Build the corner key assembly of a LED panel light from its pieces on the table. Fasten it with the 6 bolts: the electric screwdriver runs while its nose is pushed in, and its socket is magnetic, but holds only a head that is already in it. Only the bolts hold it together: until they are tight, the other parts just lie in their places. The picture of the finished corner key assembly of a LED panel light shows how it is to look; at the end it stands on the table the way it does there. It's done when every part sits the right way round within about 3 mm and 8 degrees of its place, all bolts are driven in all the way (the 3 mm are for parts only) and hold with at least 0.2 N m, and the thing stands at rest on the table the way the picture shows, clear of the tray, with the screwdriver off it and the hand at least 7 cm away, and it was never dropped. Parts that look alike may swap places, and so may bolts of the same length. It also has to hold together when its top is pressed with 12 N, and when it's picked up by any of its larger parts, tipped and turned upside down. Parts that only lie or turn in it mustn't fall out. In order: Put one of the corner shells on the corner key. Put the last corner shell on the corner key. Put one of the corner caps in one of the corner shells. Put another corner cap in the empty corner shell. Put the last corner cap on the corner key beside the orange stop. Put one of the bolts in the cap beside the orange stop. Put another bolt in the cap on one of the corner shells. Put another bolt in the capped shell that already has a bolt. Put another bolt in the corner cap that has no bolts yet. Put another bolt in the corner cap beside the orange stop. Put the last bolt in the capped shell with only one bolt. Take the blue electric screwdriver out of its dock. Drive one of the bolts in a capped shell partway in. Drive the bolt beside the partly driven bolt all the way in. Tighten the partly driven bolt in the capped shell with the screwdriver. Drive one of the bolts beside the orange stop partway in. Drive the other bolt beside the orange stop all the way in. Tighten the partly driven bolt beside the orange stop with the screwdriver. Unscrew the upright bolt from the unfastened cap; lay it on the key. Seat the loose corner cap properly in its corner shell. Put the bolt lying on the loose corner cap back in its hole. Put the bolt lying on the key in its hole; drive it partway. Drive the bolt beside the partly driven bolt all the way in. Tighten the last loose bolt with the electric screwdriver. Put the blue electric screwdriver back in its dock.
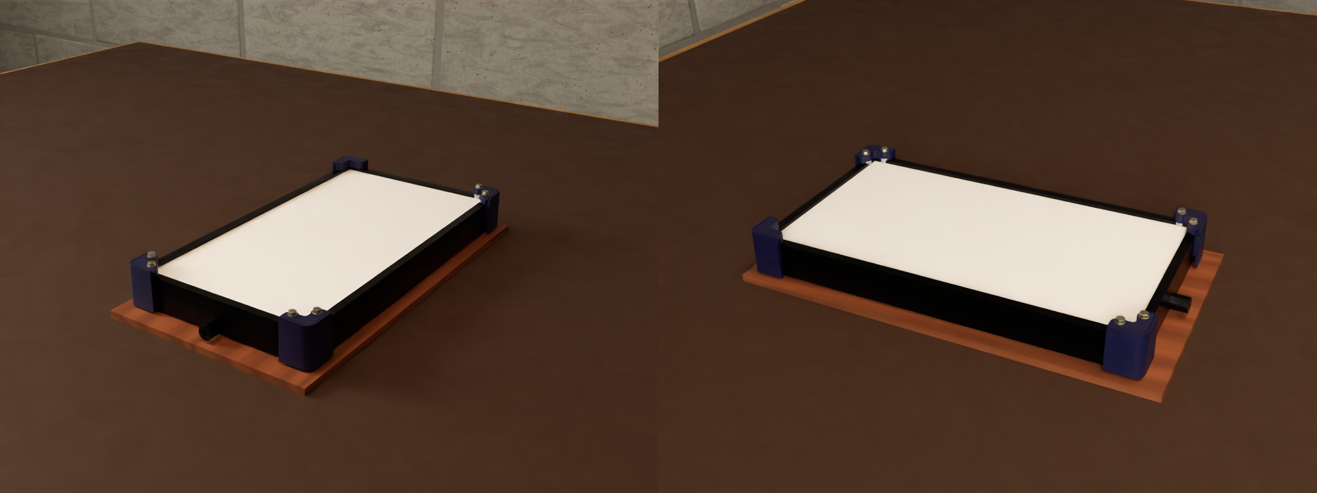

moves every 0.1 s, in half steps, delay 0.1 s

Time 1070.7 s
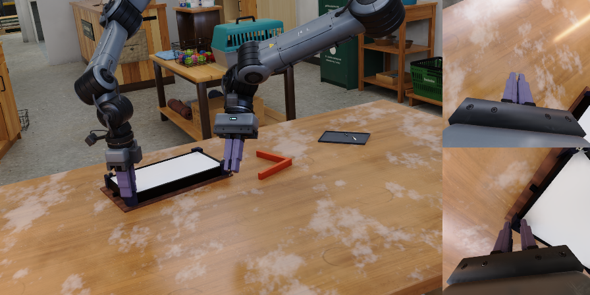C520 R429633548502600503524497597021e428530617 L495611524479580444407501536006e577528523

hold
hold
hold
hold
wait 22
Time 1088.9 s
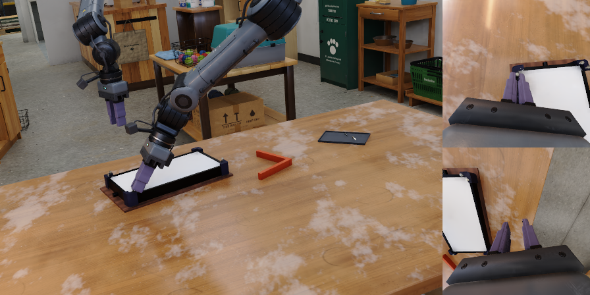C520 R413608623499600503435497576028e398505688 L433631553445581479470505595006e527528540

hold
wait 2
Le507506501
hold
hold
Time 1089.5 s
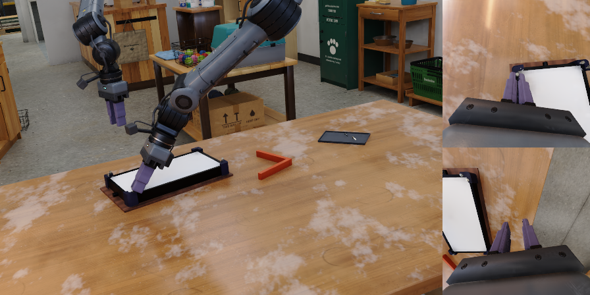C520 R413608623499600503435497576028e398504688 L433631553445581479470505595006e527529541

hold
hold
hold
hold
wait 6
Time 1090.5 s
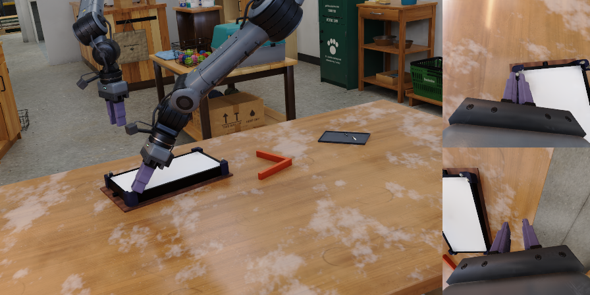C520 R413608623499600503435497576028e398504688 L433631553445581479470505595006e527529541

hold
hold
hold
hold
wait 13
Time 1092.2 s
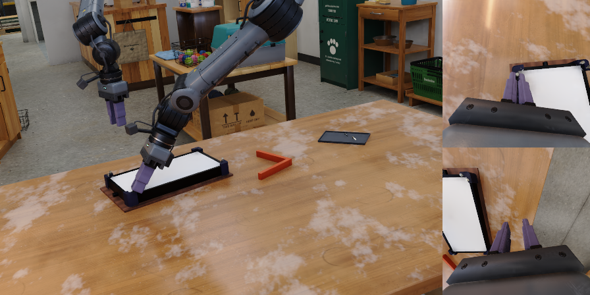C520 R413608623499600503435497576028e398504688 L433631553445581479470505595006e527529541

hold
L499502499
hold
hold
hold
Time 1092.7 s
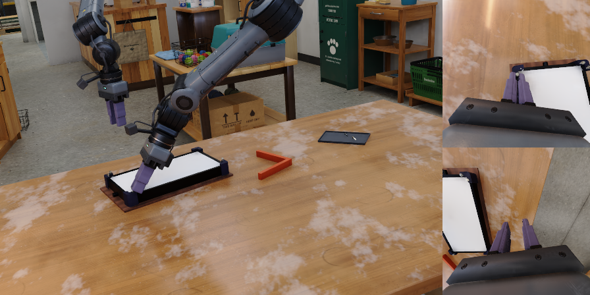C520 R413608623499600503435497576028e398504688 L433631553445581479470505595006e527529541

hold
hold
hold
hold
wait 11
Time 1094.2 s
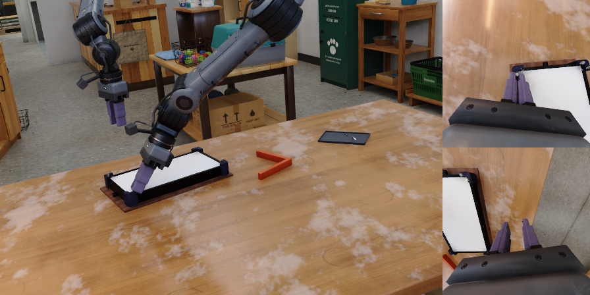C520 R413608623499600503435497576028e398504688 L433631553445581479470504595006e527529541

hold
hold
hold
hold
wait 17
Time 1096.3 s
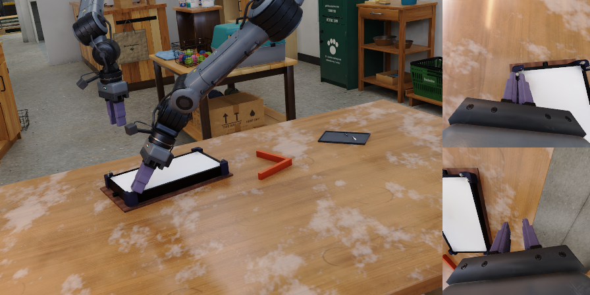C520 R413608623499600503435497576028e398504688 L433631553445581479470504595006e527529541

hold
L500500500500500500515
L500500500500500500506
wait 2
L500500500
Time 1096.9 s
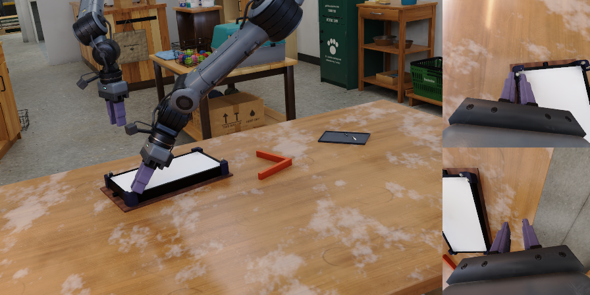C520 R413608623499600503435497576028e398504688 L433631552445581479470505595021e527528541

L499492501500500500493
L499478499
L497456500
L499440501
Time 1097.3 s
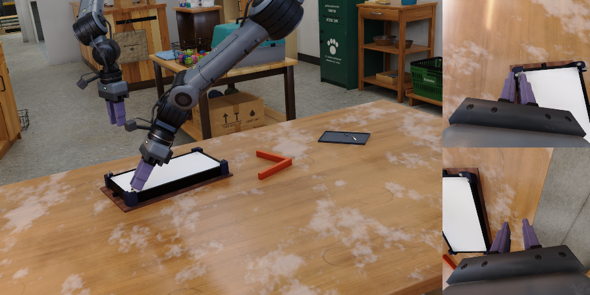C520 R413608623499600503435497576028e398504688 L433626553445580479470505595014e528526538

L499436501
L499440501
L500454500
L500470500
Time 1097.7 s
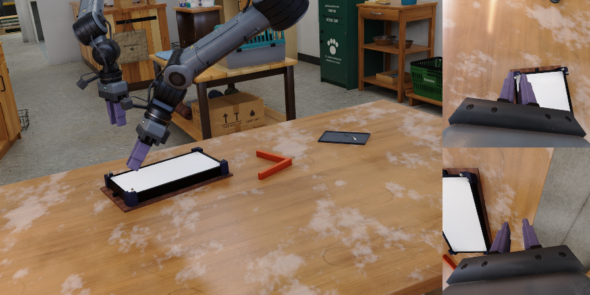C520 R413608623499600503435497576028e398504688 L433613553444580479471505595014e530521532

L500484497500500500503
L500494500
hold
L500500500500500500496
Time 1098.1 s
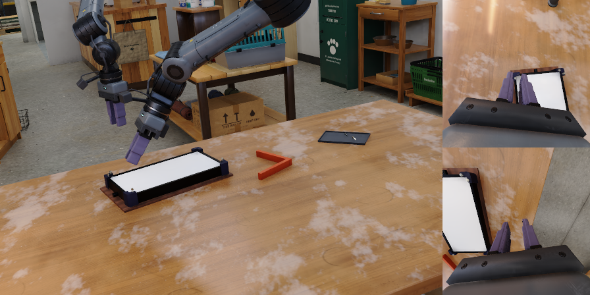C520 R413608623499600503435497576028e398504688 L433611553444580479471505595017e530520531

hold
hold
hold
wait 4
B505496491
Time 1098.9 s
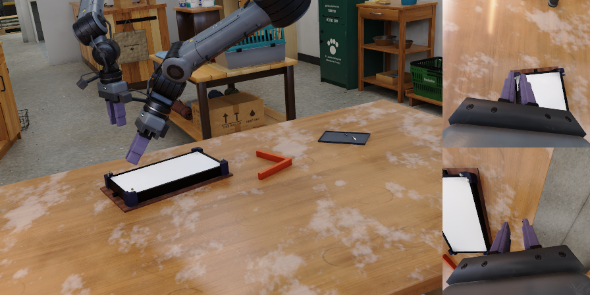C520 R413608623499600503435497576028e398504688 L433611553444580479471505595013e530520531

B513487475
B521478459
B525475452
L496500504 B523478457
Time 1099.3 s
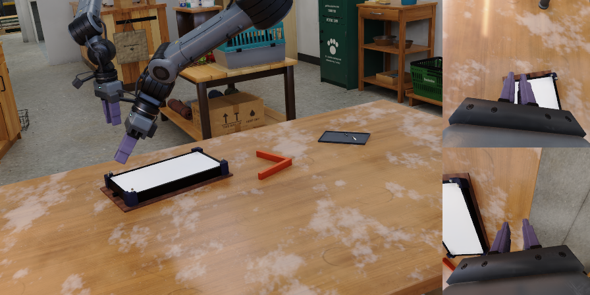C520 R403608632499600503442497581028e393504701 L417611560443580484479504598013e508520530

B515485472
hold
L507502498
hold
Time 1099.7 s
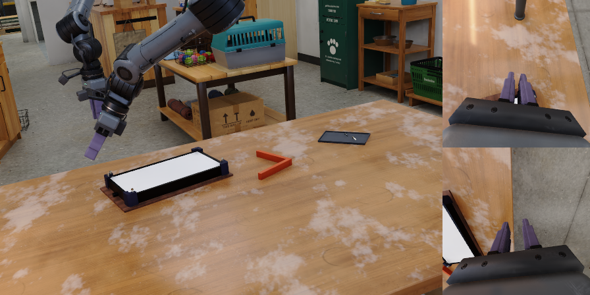C520 R395608640500600503448497585028e391504707 L403611568442580488486505599013e497520531

hold
hold
hold
hold
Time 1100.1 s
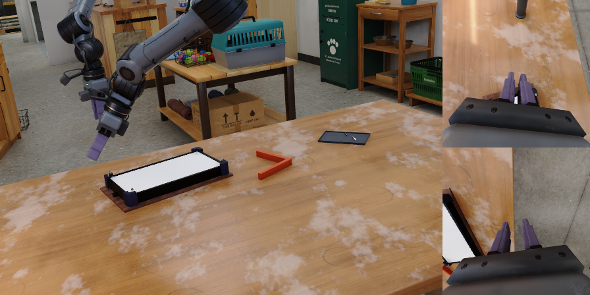C520 R396608640500600503448497585028e391504707 L405611567442580488486505599013e498520531

hold
hold
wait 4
L501500499499502499521
L508502494497504494500
